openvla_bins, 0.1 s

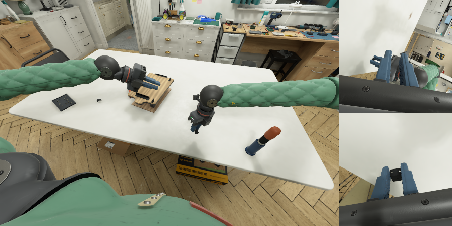R 129 77 618, -15 67 72, 85 -28 44, 20. L -60 -128 567, 85 20 49, 50 -63 -60, 15. Camera 590, 0 -65 -76

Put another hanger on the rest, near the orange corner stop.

123 119 127 120 135 152 0 128 128 128 128 128 128 35
